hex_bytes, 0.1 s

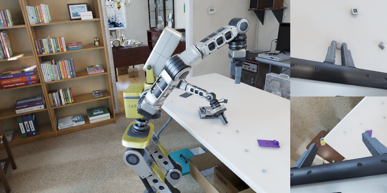R 363 303 923, 1 100 0, 19 0 98, 110. L 511 801 1406, 39 78 -50, -79 0 -61, 14. Base. Camera 1580, -3 37 93, 100 8 0

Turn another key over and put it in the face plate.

8008008008008008000008188027E28267E1868E8A800800800
